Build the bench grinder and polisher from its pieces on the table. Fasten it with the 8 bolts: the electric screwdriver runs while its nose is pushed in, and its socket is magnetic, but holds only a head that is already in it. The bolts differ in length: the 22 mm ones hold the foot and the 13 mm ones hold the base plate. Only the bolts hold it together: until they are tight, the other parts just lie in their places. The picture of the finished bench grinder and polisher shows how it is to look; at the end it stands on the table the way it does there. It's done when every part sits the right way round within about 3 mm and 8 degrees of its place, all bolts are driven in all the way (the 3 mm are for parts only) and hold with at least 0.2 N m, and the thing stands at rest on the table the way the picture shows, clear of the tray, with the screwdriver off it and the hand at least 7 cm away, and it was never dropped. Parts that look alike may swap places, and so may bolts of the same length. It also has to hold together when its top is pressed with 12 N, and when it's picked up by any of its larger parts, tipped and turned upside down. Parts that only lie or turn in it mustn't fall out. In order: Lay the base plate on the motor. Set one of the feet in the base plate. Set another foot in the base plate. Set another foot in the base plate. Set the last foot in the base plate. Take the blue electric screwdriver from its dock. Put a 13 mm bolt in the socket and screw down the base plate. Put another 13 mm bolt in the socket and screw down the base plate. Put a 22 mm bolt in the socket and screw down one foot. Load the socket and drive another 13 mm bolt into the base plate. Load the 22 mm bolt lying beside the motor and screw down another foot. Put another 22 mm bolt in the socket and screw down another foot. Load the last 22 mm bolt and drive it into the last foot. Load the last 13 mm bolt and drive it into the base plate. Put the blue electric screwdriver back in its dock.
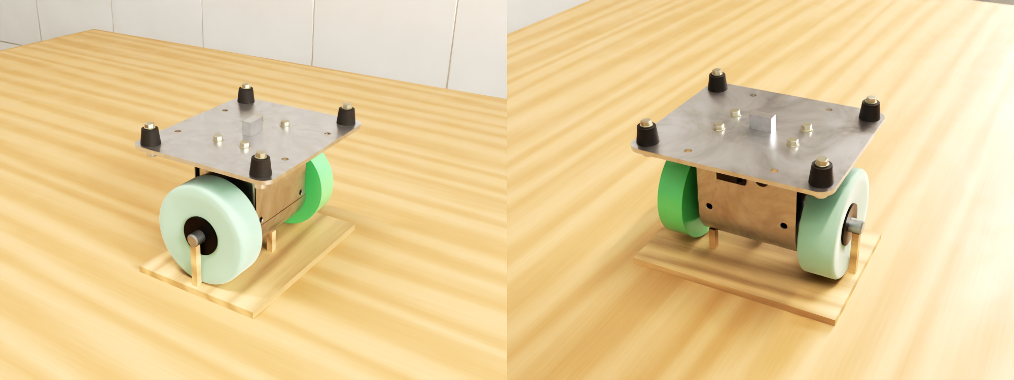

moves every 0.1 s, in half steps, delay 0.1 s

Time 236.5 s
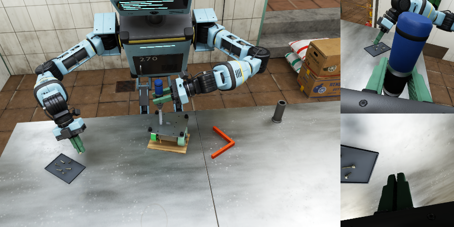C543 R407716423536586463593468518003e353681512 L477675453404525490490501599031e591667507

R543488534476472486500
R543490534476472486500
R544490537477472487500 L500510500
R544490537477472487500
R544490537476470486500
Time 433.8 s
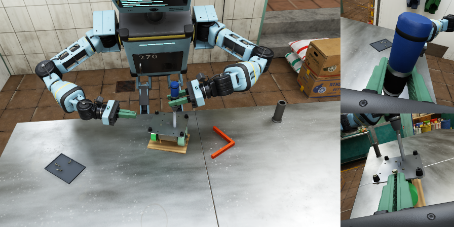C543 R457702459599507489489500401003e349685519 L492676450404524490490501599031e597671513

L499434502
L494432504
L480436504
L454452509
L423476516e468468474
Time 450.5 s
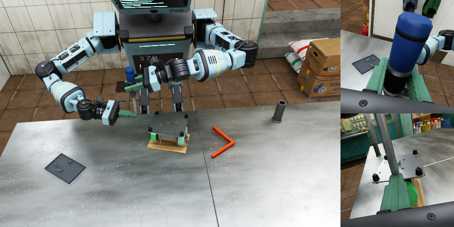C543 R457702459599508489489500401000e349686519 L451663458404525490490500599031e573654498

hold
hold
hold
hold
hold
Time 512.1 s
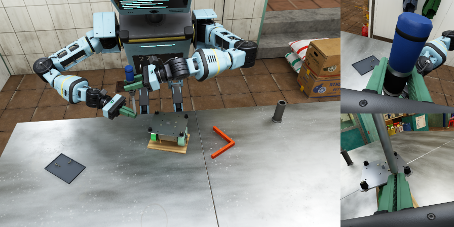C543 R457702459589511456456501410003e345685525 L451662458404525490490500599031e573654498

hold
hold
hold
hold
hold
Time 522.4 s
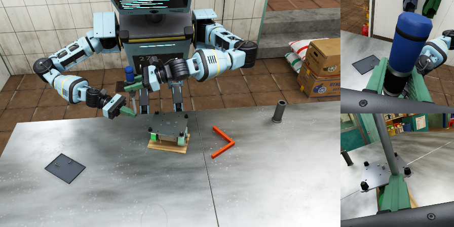C543 R457701459589511456456501410000e345685525 L451663458404525490490500599031e573654498

hold
hold
hold
hold
hold
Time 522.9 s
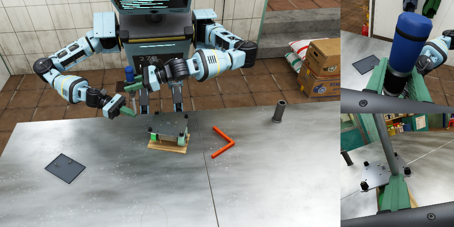C543 R457701459589511456456501410000e345685525 L451663458404525490490500599031e573654498

hold
hold
hold
hold
hold
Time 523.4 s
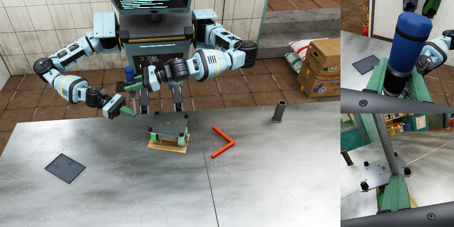C543 R457701459589511456456501410000e345685525 L451663458404525490490500599031e573654498

hold
hold
hold
hold
hold
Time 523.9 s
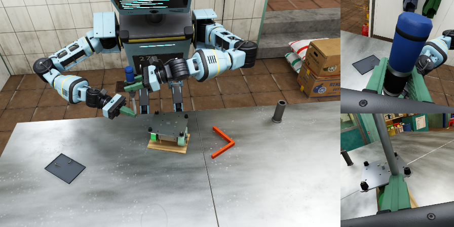C543 R457701459589511456456501410000e345685525 L451663458404525490490500599031e573654498

hold
hold
hold
hold
hold
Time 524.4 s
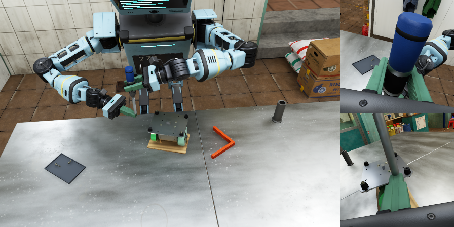C543 R457701459589511456456501410000e345685525 L451663458404525490490500599031e573654498

hold
hold
hold
hold
hold
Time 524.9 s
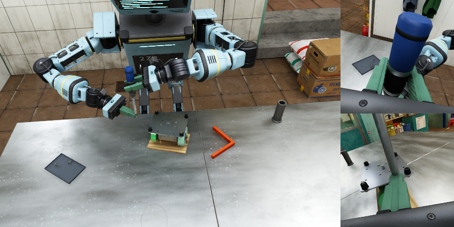C543 R457701459589511456456501410000e345685525 L451663458404525490490500599031e573654498

hold
hold
hold
hold
hold
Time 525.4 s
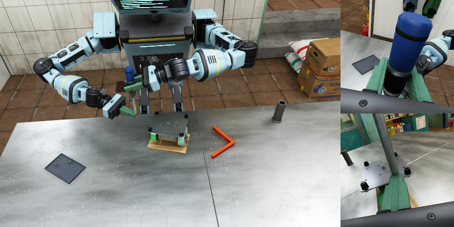C543 R457701459589511456456501410000e345685525 L451663458404525490490500599031e573654498

hold
hold
hold
R500498500500500500514
hold
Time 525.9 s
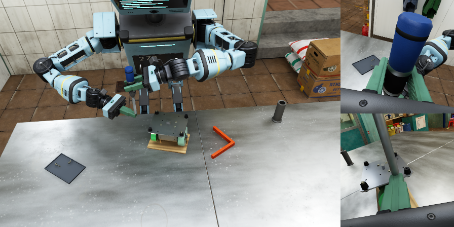C543 R457701459589511456456501410000e345685525 L451663458404525490490500599031e573654498

hold
hold
R500498500501502498500 L503500499
R491504496506506496500 L516486494
R483506490512512494500 L538482494
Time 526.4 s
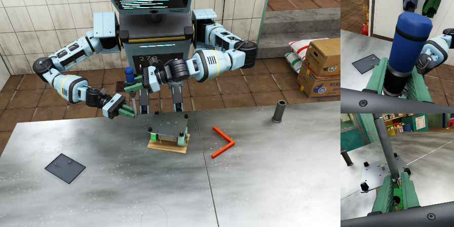C543 R457701458589511456455501411014e345684525 L451664458404525490490500599031e573655498

R472508484516520494500 L563486499
R468508483520524492500 L581494506
R463510480522526491500 L594498512
R461512479522528491500 L600498515
R462510477522528491500 L602498514e573516555
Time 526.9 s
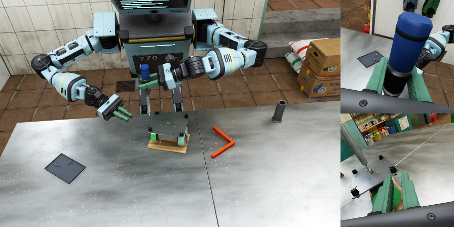C543 R450703454581513442441517421014e342681528 L468661459404525490490500599031e586658505

R462510477524528492500 L604498515
R459510478524528492500e495488506 L602498514
R460514481524528492500 L597506511
R459510480522530491500 L586506510
R459508478522530491500 L567510508
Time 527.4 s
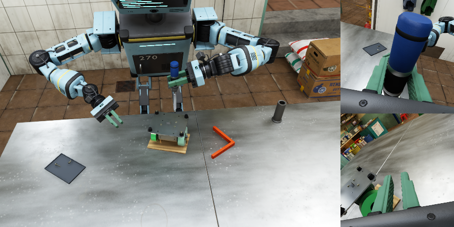C543 R438706448563523426424540448014e340676530 L498662463404525490490500599031e606664523

R461512479525528490500 L538522505e519508525
R460512481523528489500 L515524501
R459512483522528491500 L504514500
R459510483524528492500
R459510483524528492500
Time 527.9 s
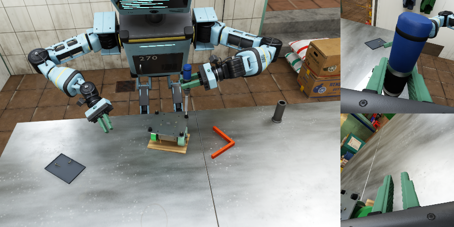C543 R429709443546534418419554476014e340675530 L505666464404525490490500600031e609666526

R459512483522528491500
R462512482522528491500
R461512484524528492500
R461512484524528492500e503486488
R461512484522528491500
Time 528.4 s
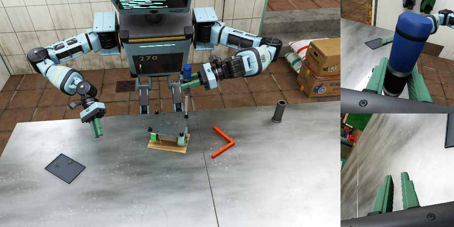C543 R417712438527551418423562514014e341672528 L505666464404525490490500599031e609666526

R461512484522528491500
R460512485524528492500
R460510485524528492500
R460510485522528491500 L500500500
R462512486522528491500
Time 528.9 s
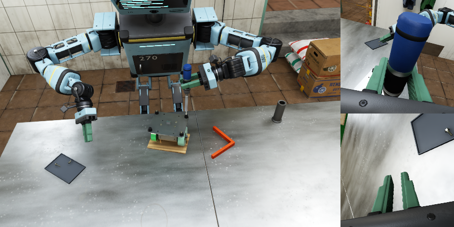C543 R407715434512565425435562543014e342671525 L505666464404525490490500599031e609666526

R462512486524528492500
R462510486525528490500
R463512489525528490500
R462514491522528491500
R463512489522528491500
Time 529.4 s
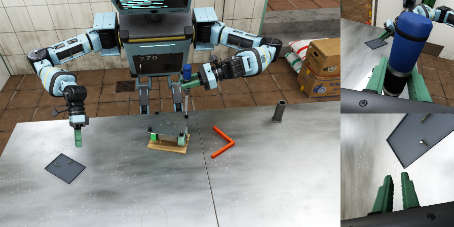C543 R396719430500581441457553573014e345670520 L505666464404525490490500599031e609666526

R463512489524528492500
R465512490524528492500
R465514490522528491500e518492476
R466514488522528491500
R466514488524528492500
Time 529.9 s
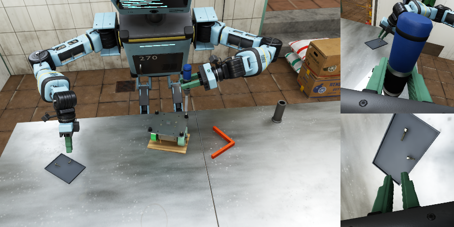C543 R387722427495592460483538591014e349668514 L505666464404525490490500599031e609665527

R467518491524528492500
R467516491522528491500
R469518492522528491500
R471520491522528491500
R473522491522528491500 L500498500
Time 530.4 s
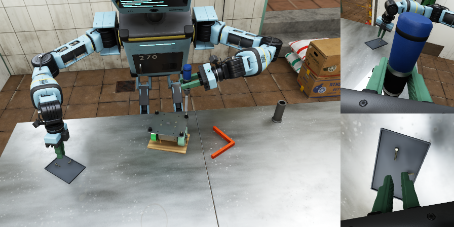C543 R379726424495598481508520598014e355669508 L505666464404525490490500599031e609665527

R477526493521526493500
R484526497519522493500
R491524500513514495500
R496520500507508499500
R497512501
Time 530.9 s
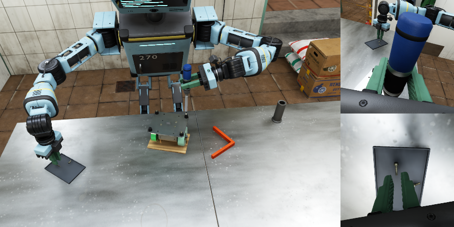C543 R374733423500600499529501596014e364672500 L505666464404525490490500599031e609665526

hold
hold
hold
hold
hold
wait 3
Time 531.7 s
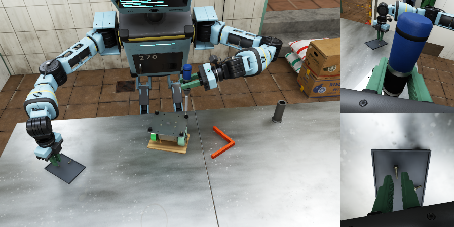C543 R373734423500600500530500595014e365673499 L505666464404525490490500599031e609665526

hold
hold
hold
hold
hold
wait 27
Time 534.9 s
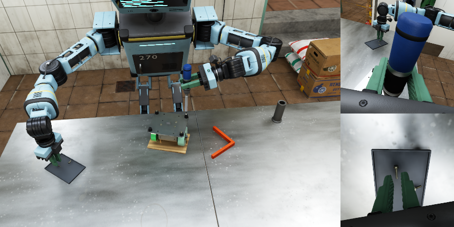C543 R373734423500600500530500595014e365673499 L505666464404525490490500599031e609665527

hold
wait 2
R500506500
R500518500 L502502501
R500524500 L501504503
R500524500 L499506502
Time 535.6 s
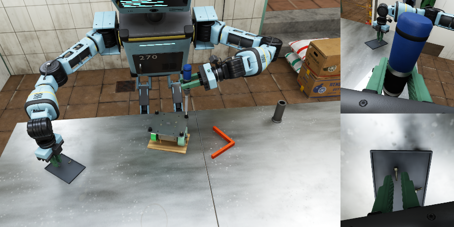C543 R373738423500600500530500595014e365674499 L505666464404525490490500599031e609666527

R500518500 L500506500
hold
hold
hold
R500500500500500500486
hold
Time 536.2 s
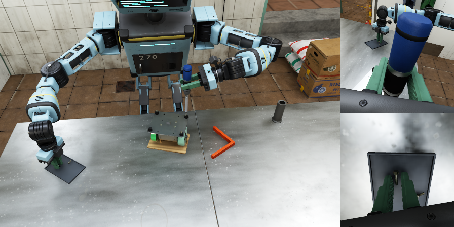C543 R373740423500600500530500595014e366675499 L505667464404525490490500599031e609666527

hold
hold
hold
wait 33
L500498500
L500496500
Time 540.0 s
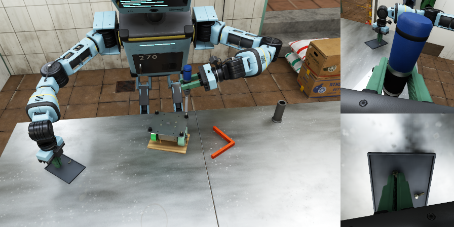C543 R373740423500600500530500595003e366675499 L505667464404525490490500599031e609666527

L499496502
hold
L499500502
L500504500
hold
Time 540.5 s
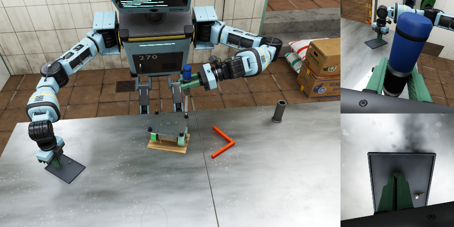C543 R373740423500600500530500595003e366675499 L505667464404525490490500599031e609666527

hold
hold
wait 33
L500500500
L500496500
hold
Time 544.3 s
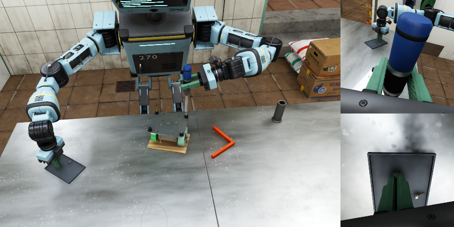C543 R373740423500600500530500595003e366675499 L505667464404525490490500599031e609666527

L503496499
L503500499
L501504498
hold
L500500500
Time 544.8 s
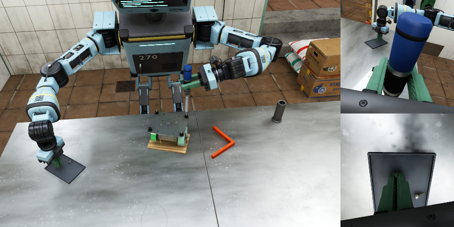C543 R373740423500600500530500595003e366675499 L505667464404525490490500600031e609666527

hold
hold
hold
hold
hold
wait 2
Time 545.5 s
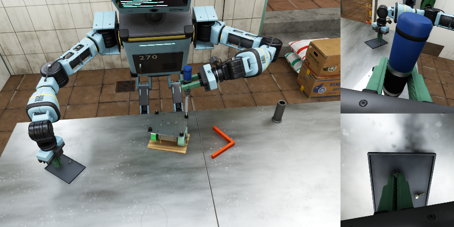C543 R373740423500600500530500595003e366675499 L505667464404525490490500599031e609666527

hold
hold
hold
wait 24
L500502500
L500506500
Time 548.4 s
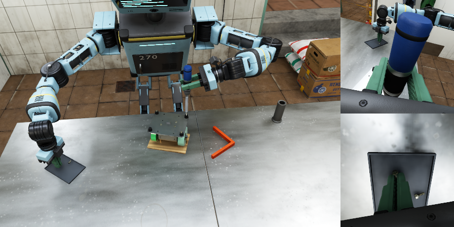C543 R373740423500600500530500595003e366675499 L505667464404525490490500599031e609666527

L500508500
L498508499
L497508501
L499508502
L500508500
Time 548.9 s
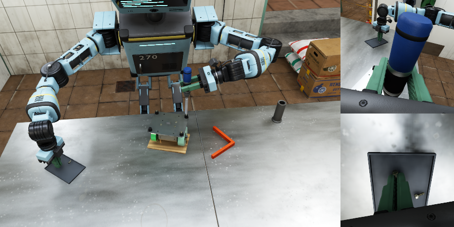C543 R373740423500600500530500595003e366675499 L505670464404525490490500599031e609667527

L500508500
hold
hold
hold
hold
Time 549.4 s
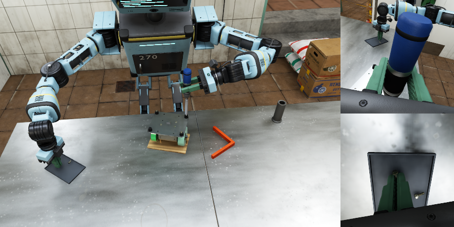C543 R373740423500600500530500595003e366675499 L505671464404525490490500599031e609668527

hold
hold
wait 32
R501498498 L500502500
R503484499497498501500 L500506500
R505472503495492502500 L500508500
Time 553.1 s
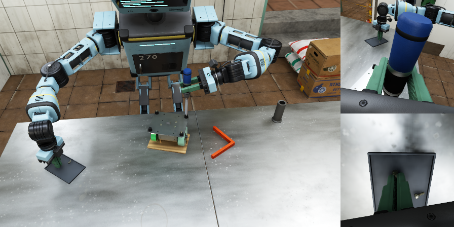C543 R373739423499600500530500595003e366675499 L505671464404525490490500599031e609668527

R507466503487484505500 L500510500
R511468505481478507500e458480531 L498512499
R517468506478474509500
R524470509478472509500
R526474510478472509500 L500508500
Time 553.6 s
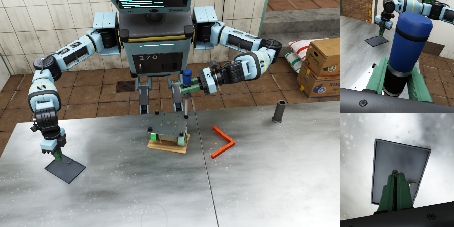C543 R377730424495599484512517598003e357671505 L505672464404525490490501599031e609669527

R528478511476472508500
R531480510476472508500
R532482511478472509500 L498508499
R533484514478472509500
R533486514475472510500
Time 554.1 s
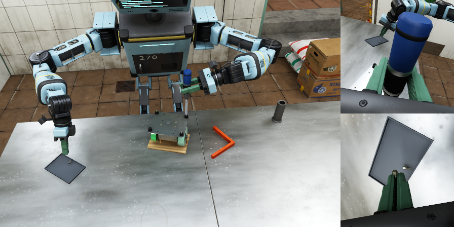C543 R385724428493592461484537591003e349669514 L505672464404525490490501599031e609669527

R533486514475472510500 L498508499
R535488515478472509500
R535488515478472509500
R535488515475472510500 L500508500
R535488515476472508500
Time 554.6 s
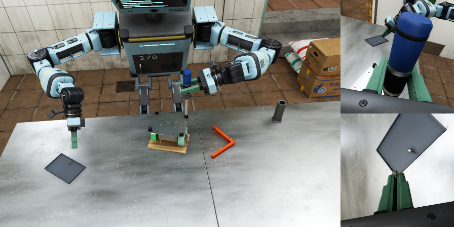C543 R394721432498580441458553573003e344670521 L505672464404525490490500599031e609669527

R536490517478472509500
R537488516477470511500 L498508499
R537488516475472510500
R538490518476472508500
R538488518478472509500 L500508500
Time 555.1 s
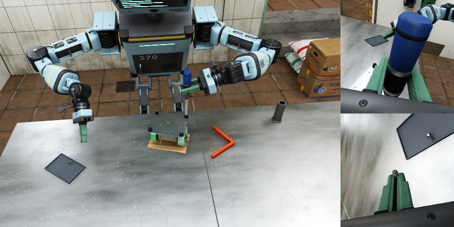C543 R404717437510565425437562546003e341671527 L505672464404525490490501599031e609669527

R538488518478472509500
R538488518475472510500 L498510499
R538490518475472510500
R538488518478472509500
R539488521478472509500
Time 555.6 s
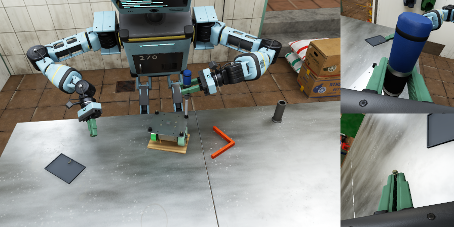C543 R414714442525550417423562514003e339672532 L505673464404525490490501599031e609669527

R539488521475472510500
R539490521475470510500
R540490519476470508500e497500505
R540488519476472508500
R539486521477472511500 L500508500
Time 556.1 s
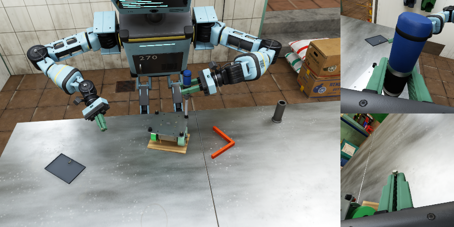C543 R424711448544534417419554479003e338673535 L505673464404525490490501599031e609669527

R539488521478472509500
R540488519476472508500
R541488520476472508500 L498508499
R541488520477472511500
R542490518477472511500 L500508500
